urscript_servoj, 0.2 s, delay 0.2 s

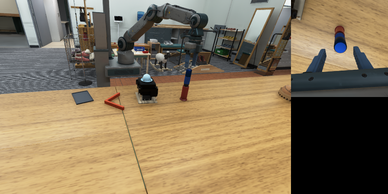R joints 59 47 -17 54 13 80 -6, 323 -598 230, 0 0 -100, 91 41 0, 60. Torso joints 454. Base. Camera -184 -1333 458, 28 84 -47, 95 -29 6
servoj([1.0266, 0.8240, -0.2891, 0.9395, 0.2192, 1.4009, -0.1103])
rq_move(115)
set_torso([0.454])
set_base([0.000, 0.000, 0.0000])

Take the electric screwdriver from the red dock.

servoj([1.0209, 0.8311, -0.2911, 0.9449, 0.2151, 1.3935, -0.1063])
rq_move(136)
set_base([0.000, 0.000, 0.0004])
